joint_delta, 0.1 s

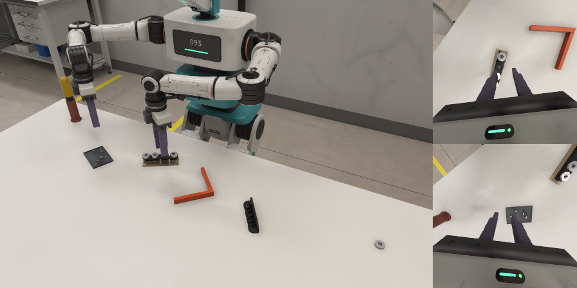R joints 91 57 -86 106 -88 94 -92, 448 -278 122, 0 0 -100, 63 78 0, 38. L joints 89 16 -91 95 -92 88 -135, 436 14 82, 1 -1 -100, 56 83 0, 42. Torso joints 290. Base. Camera 1188 650 799, -71 -39 -59, -47 88 -2

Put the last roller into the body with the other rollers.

R498500499501498498501500 L503593498568498496530500 T502 B500500500
